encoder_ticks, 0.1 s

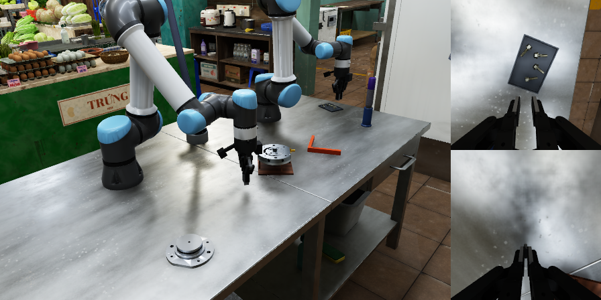R joints 17 11 127 138 90 -41, 444 -160 50, 0 0 -100, -85 52 0, 4. L joints -75 -4 135 132 90 -75, 287 739 86, 0 0 -100, 0 100 0, 19. Camera 1184 -959 673, -65 62 -43, 70 71 -4
2244,2174,3491,3620,3071,1580,4,1198,2008,3586,3545,3072,1200,19

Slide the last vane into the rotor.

2263,2142,3462,3559,3071,1649,0,1198,2008,3586,3545,3072,1200,19
